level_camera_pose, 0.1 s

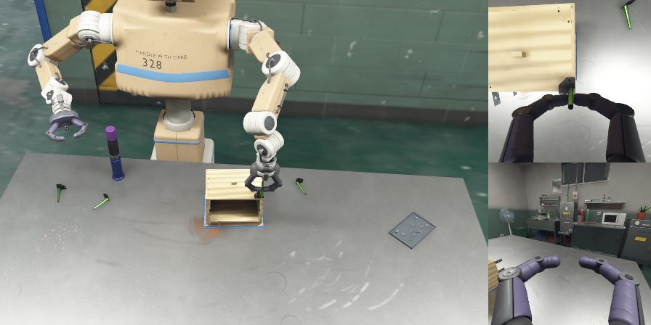R -522 1104 1337, 38 0 -93, -93 1 -38, 26, tips 0 -21 130, 0 21 131. L 92 1246 1264, -4 99 15, 100 4 6, 3, tips 0 12 129, 0 -8 129. Base. Camera 1416, 2 66 75, 100 -3 0
R369776584538500407407501462026t500500500i500500500 L523811566496599515600504506003t500500500i500500500 B500500500

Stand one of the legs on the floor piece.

R370776585538500407407501462026i500499500 L523812566496599515600503506000t500489493i500518487
